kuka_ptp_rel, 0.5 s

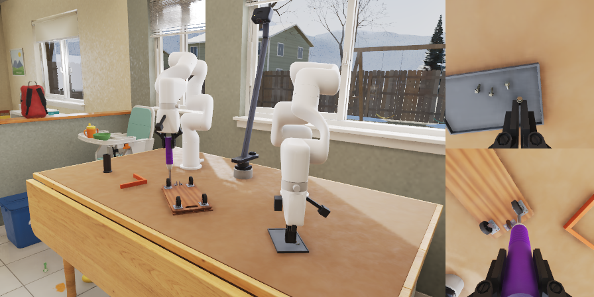R joints 22 -16 8 135 3 60 3, 393 -133 221, 1 1 -100, 42 -91 -1, 31. L joints -37 19 12 126 -7 35 104, 492 536 44, 0 0 -100, 82 57 0, 2. Camera 1305 929 500, -76 -62 -21, -64 77 2

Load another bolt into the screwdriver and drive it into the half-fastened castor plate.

R: PTP_REL {A1 -2.37, A2 1.51, A3 -10.28, A4 -0.50, A5 10.25, A6 1.56, A7 -17.26}
R: GRIP(0.0)
L: PTP_REL {A1 1.15, A2 -4.94, A3 1.71, A4 -1.12, A5 -2.51, A6 6.04, A7 -8.71}
L: GRIP(0.0)
